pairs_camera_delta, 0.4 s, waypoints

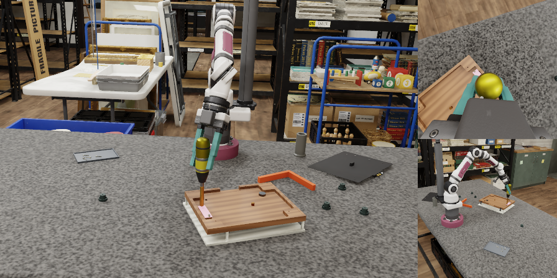R -18 64 1145, -24 97 -9, -88 -18 44, 37. Camera 608, 4 -94 -33

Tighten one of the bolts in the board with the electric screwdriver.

position x=+0 y=-2 z=-1 rotation rx=+0.4 ry=-15.5 rz=-5.1 grip=-36
